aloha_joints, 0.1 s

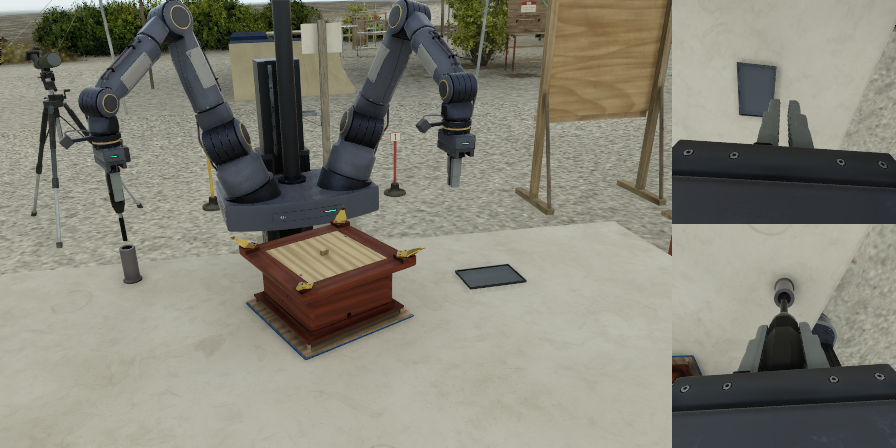R joints 16 -6 -37 111 -18 58 27, 215 -499 237, 0 0 -100, -95 -30 0, 31. L joints -7 22 -15 95 -16 63 85, 464 291 242, 0 -1 -100, -100 10 0, 8. Torso joints 515. Base. Camera 1624 -367 659, -89 27 -37, 30 95 -3
[-0.130, 0.376, -0.269, 1.650, -0.279, 1.097, 1.482, 0.08, 0.282, -0.099, -0.638, 1.940, -0.312, 1.018, 0.464, 0.29, 0.515, 0.000, 0.000, 0.000]

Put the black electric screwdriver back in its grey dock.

[-0.130, 0.377, -0.269, 1.649, -0.278, 1.097, 1.481, 0.08, 0.287, -0.078, -0.649, 1.955, -0.296, 0.984, 0.450, 0.19, 0.515, 0.000, 0.000, 0.000]
